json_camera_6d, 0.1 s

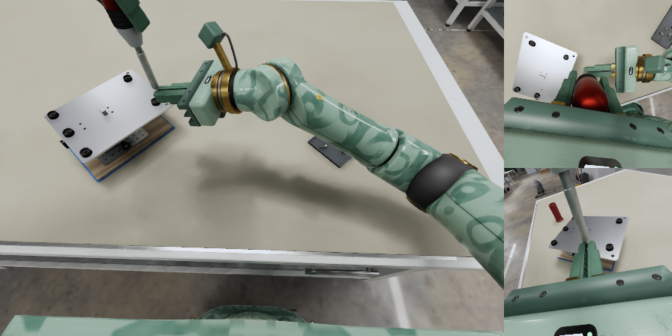R -160 -134 426, -92 -9 38, 28 -83 49, 3. L -169 -207 315, 15 29 94, 83 48 -28, 36. Base. Camera 454, 0 -51 -86
{"right": {"position": [-0.160, -0.134, 0.426], "rotation": [-0.269, -0.552, -0.789, 0.277, -0.829, 0.486], "gripper": 0.003}, "left": {"position": [-0.169, -0.207, 0.315], "rotation": [0.531, -0.830, 0.168, 0.833, 0.476, -0.281], "gripper": 0.036}, "base": [0.000, 0.000, 0.000]}

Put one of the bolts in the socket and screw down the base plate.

{"right": {"position": [-0.160, -0.134, 0.425], "rotation": [-0.266, -0.552, -0.790, 0.277, -0.829, 0.485], "gripper": 0.000}, "left": {"position": [-0.169, -0.207, 0.315], "rotation": [0.392, -0.896, 0.208, 0.913, 0.351, -0.208], "gripper": 0.000}, "base": [0.000, 0.000, 0.000]}
